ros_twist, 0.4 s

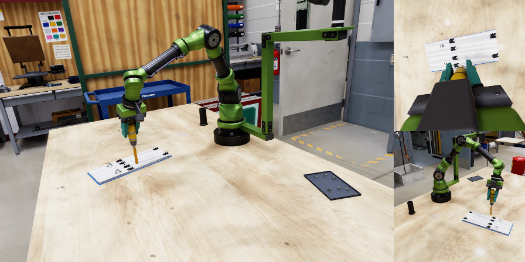R 464 32 154, 11 -42 -90, -97 -24 -1, 33. Camera 621 1013 473, -38 -86 -33, -90 43 -8

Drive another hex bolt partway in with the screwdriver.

twist: {linear: {x: 0.014, y: -0.001, z: -0.004}, angular: {x: 0.00, y: 0.00, z: 0.00}}
gripper: {position: 0.000}
